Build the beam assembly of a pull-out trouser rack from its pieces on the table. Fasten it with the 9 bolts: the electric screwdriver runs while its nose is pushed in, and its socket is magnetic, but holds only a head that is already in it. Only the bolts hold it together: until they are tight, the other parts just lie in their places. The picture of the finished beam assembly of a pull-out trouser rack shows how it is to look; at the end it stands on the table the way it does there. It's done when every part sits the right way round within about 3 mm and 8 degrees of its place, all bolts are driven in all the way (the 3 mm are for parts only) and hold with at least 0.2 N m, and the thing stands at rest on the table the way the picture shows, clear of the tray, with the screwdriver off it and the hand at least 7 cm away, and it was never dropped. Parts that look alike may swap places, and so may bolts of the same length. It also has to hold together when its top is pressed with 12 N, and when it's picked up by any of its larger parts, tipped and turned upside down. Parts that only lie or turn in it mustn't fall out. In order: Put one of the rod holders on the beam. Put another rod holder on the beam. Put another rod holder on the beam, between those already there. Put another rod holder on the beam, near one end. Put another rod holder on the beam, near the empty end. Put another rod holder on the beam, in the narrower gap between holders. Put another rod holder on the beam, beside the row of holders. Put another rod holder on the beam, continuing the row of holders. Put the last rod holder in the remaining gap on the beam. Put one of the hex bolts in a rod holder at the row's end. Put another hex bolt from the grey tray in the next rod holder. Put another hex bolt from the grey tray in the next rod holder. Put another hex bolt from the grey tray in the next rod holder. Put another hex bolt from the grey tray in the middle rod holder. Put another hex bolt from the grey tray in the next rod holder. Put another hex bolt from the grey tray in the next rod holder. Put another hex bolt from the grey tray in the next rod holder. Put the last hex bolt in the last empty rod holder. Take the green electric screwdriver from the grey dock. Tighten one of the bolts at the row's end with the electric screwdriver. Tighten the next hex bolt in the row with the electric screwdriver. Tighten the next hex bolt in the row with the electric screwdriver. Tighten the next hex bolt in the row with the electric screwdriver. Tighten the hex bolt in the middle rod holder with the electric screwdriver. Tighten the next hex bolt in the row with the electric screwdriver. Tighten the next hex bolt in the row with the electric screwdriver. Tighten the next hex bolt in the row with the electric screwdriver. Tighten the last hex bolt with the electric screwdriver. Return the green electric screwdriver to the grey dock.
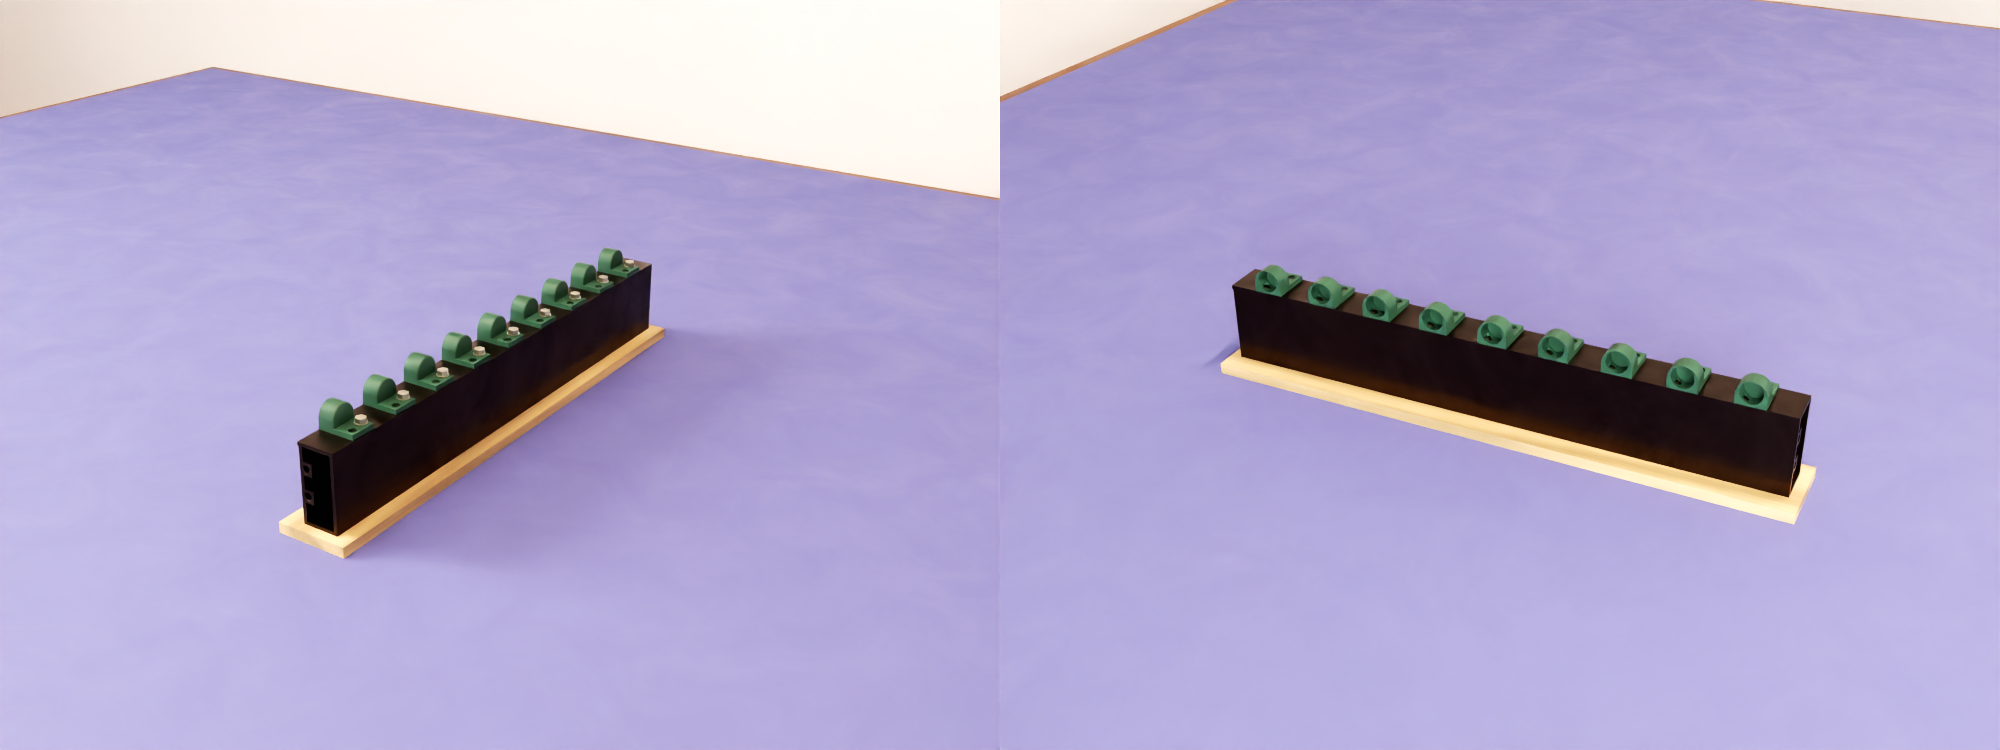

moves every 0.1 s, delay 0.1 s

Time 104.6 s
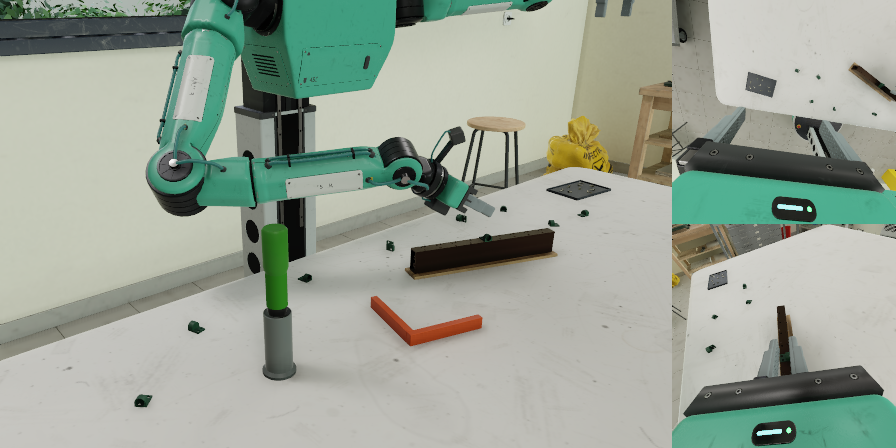C522 R571599517581550530535499406015e434579493 L654518604499600500424500435110e631503685

R477452482496495503500
R473456479495494504500
R469460476494493504510
R466463473494492505500e480463481
R464466471494492505500
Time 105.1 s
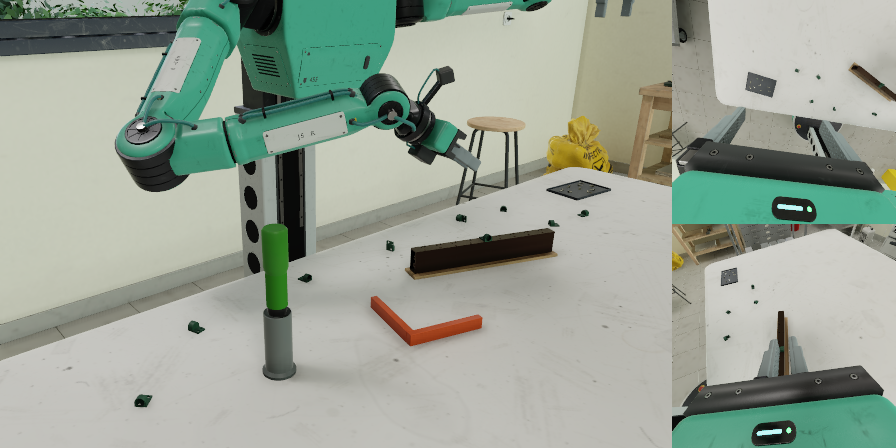C522 R557573506574558533545493411025e424559480 L654518604499600500424500435110e631503685

R461469469493491505500
R459473468492490506500
R458477467492490506500
R457480466492491506500
R455485466492491506500
